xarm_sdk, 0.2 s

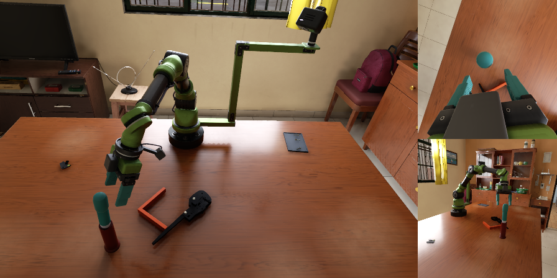R 539 -178 230, 20 -33 -92, -85 -53 0, 75. Camera 1037 26 797, -79 7 -61, 4 100 5
arm.set_servo_cartesian([538.6, -177.8, 230.4, 179.9, -22.6, -58.3])
arm.set_gripper_position(676)

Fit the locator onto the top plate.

arm.set_servo_cartesian([523.8, -155.1, 238.2, 179.9, -22.4, -58.4])
arm.set_gripper_position(712)
